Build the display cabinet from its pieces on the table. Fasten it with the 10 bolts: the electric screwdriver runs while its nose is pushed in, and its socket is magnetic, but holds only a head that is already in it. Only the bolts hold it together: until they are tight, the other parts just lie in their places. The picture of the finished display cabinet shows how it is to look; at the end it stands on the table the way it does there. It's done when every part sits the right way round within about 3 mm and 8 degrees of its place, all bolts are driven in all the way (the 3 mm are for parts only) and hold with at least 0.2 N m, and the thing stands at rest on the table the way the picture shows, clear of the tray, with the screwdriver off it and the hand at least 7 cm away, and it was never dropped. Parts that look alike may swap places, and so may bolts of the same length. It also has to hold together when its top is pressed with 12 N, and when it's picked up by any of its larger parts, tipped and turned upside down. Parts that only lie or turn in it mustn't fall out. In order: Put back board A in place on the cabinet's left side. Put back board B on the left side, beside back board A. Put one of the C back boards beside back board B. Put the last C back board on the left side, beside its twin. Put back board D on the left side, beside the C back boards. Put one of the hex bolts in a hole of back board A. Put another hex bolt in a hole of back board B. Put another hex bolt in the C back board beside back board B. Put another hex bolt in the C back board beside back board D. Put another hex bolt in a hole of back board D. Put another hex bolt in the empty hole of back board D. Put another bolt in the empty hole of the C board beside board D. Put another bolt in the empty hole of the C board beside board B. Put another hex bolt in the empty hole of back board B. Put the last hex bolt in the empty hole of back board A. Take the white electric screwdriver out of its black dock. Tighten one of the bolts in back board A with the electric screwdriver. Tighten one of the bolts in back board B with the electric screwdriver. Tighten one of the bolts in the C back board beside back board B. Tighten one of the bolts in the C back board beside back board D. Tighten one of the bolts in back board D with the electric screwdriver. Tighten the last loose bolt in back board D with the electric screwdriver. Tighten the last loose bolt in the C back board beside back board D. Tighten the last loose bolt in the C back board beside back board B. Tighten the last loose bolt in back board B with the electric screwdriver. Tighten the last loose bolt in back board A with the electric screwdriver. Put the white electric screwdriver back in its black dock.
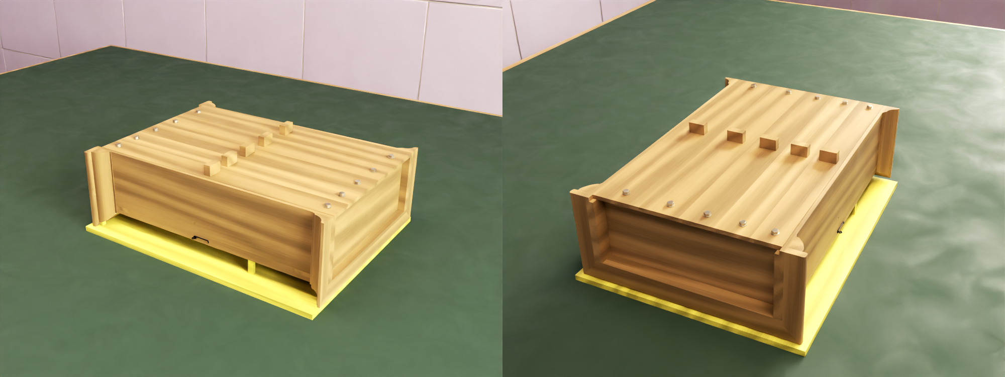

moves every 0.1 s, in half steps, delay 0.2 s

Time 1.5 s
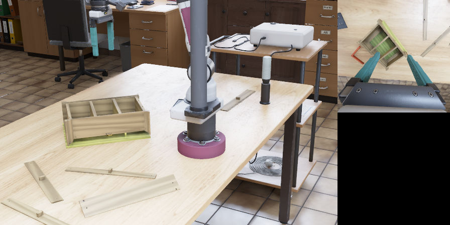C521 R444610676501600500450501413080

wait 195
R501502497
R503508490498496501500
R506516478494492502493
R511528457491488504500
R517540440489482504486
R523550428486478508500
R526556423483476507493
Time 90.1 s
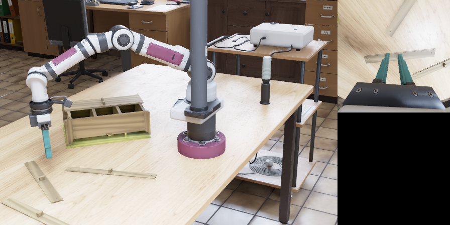C521 R404677606503600501534500406024

R487512466500482504500
R493506483499492503500
hold
hold
R498500501
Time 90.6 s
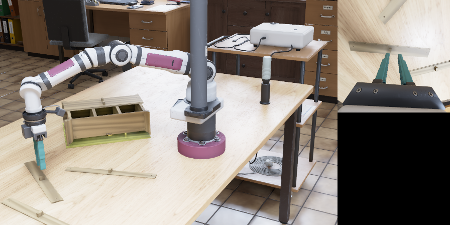C521 R402680597501600501549500413024

hold
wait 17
R500502500
R498506501
R497512503500500500503
R497522508
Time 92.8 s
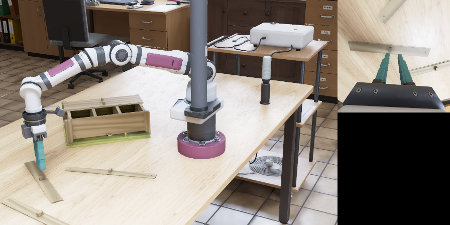C521 R401680597500600500549500413024

R496532512500500500497
R496538512
R497538510
R498532507
R500524504
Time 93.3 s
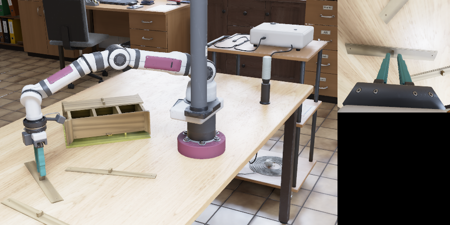C521 R400688599501600500549500413021

R499514503
R498508501
hold
R500502500
R500500500500500500479
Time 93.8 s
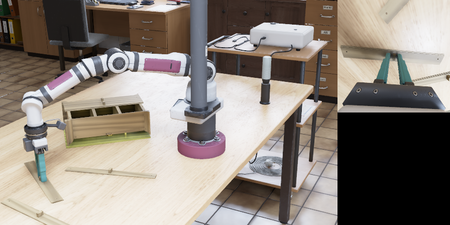C521 R400693600501600500549500413021

hold
hold
hold
hold
hold
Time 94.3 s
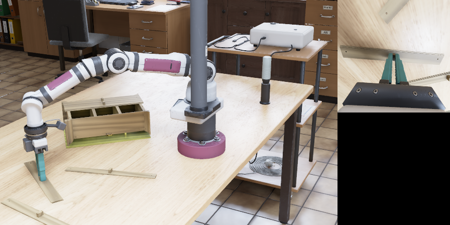C521 R400693600501600500549500413007

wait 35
R500494500
R498486501
R502472510500504500500
R505458524500510500500
R507444540500520500500
R509436557502528499500
R514430568501532497500
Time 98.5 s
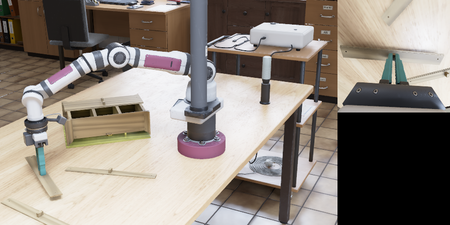C521 R400687602500600500546500411007

R519428574501536497500
R520430574501538497500
R520436574501538497500
R522448573501536497500
R522460573501538497500
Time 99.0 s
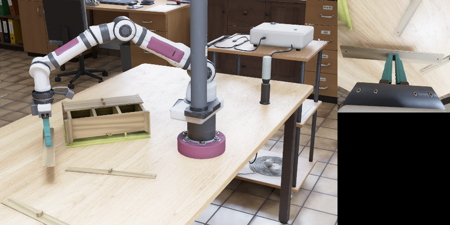C521 R404669619500600500518500402007

R522474573501538497500
R523486575501538497500
R525492574502538499500
R527494575502540499500
R529496573502540499500
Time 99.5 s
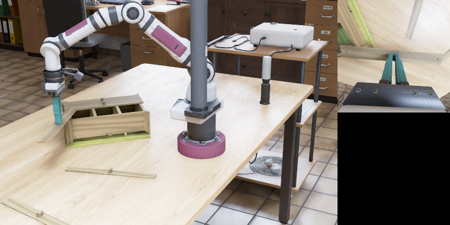C521 R409660638500600499484499401007

R528496571501538497500
R532498569501538497500
R534500570502538499500
R534500570502538499500
R533500569501538497500
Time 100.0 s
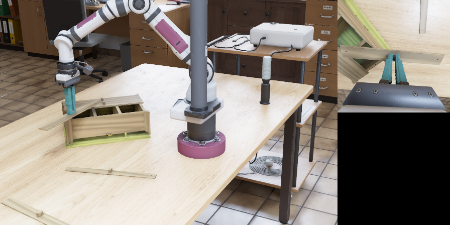C521 R416659657500600499451499413007

R535498566501538497500
R536498565502540499500
R538498564502540499500
R538500563499538498500
R539502560499538498500
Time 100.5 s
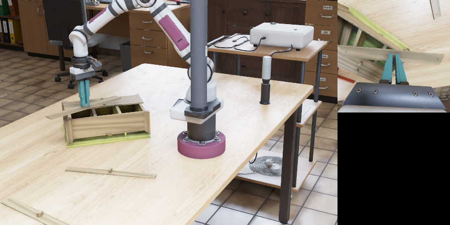C521 R425659675500600499424500435007

R538506558502538499500
R536510554502536499500
R532516548502530499500
R523524532502522499500
R514530518502514499500
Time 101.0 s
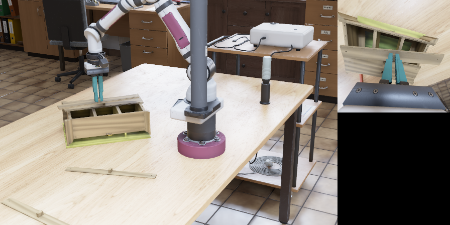C521 R435660691500600499407499464007

R506526509
R503518503
hold
hold
hold
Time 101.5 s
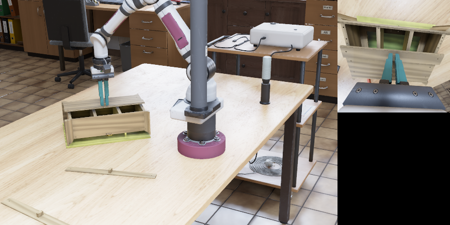C521 R438666696500600500403500475007

hold
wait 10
R500504500
R500508500500502500500
R501510502
R501508502
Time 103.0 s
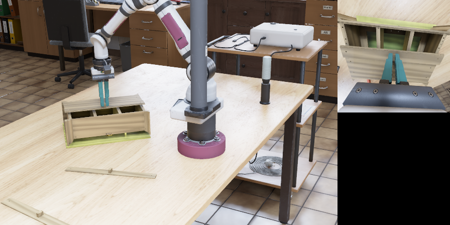C521 R438667696500600500403500475007

R500506500
R500504500
hold
R501504502
R499502503
R499502503
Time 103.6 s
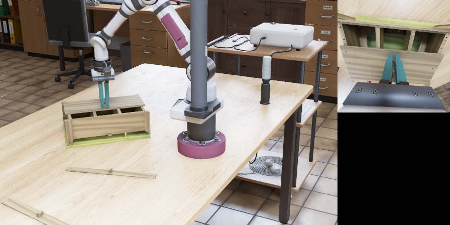C521 R438668696500600500403500476007

hold
R500502500500500500500
hold
hold
R499504498
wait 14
R499502498
R499500498500500500514
hold
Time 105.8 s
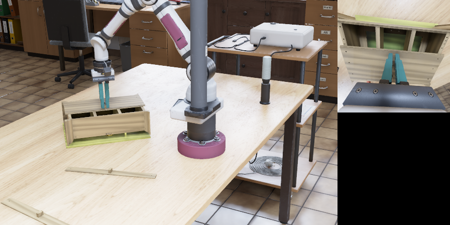C521 R438669696500600499403500476007

hold
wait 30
R500498500
R500490500
R498480494500502500500
R497470482500504500500
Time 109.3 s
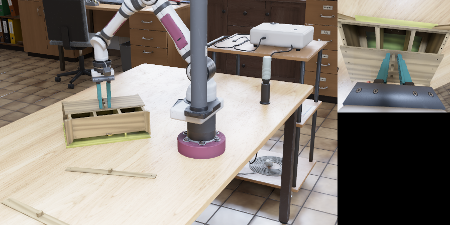C521 R438668696500600499403500476021

R494464462497506499500
R486468437496510500500
R482478415495514498500
R481492402493516498500
R479502397491518499500
